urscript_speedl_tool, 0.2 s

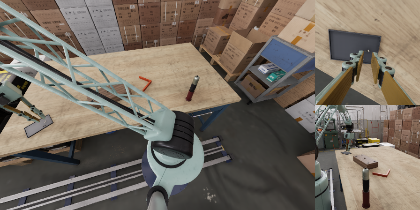R -773 606 321, 14 98 -13, 70 0 72, 22. Base. Camera 668, 0 82 57, 100 0 0

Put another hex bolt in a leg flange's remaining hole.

speedl(in_tool([0.000, 0.006, -0.005, -0.26, 0.02, -1.33]), a=5)
rq_move(223)
set_base([0.000, 0.000, 0.00])
